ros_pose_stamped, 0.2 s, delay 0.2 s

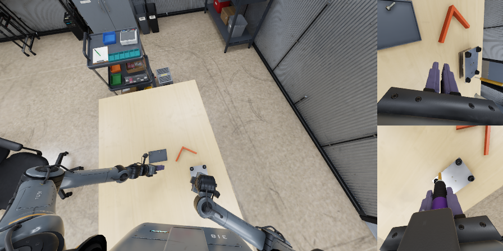R 174 -39 266, -4 15 -99, 95 -31 -9, 29. L 249 197 116, 19 -62 -77, -15 -79 60, 10. Base. Camera 216 4 1055, 36 2 -93, 7 -100 0
right_pose: {position: {x: 0.1743, y: -0.0395, z: 0.2664}, orientation: {x: -0.809, y: -0.582, z: -0.027, w: 0.074}}
right_gripper: {position: 0.0293}
left_pose: {position: {x: 0.2488, y: 0.1972, z: 0.1156}, orientation: {x: 0.939, y: -0.042, z: 0.113, w: 0.323}}
left_gripper: {position: 0.0098}
base: {forward: 0.0000, left: 0.0000, turn_left: 0.000}

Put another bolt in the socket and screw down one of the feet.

right_pose: {position: {x: 0.1649, y: -0.0796, z: 0.2593}, orientation: {x: -0.855, y: -0.517, z: -0.013, w: 0.046}}
right_gripper: {position: 0.0000}
left_pose: {position: {x: 0.2929, y: 0.2376, z: 0.1042}, orientation: {x: 0.932, y: 0.292, z: -0.001, w: 0.214}}
left_gripper: {position: 0.0099}
base: {forward: -0.0001, left: -0.0001, turn_left: 0.000}
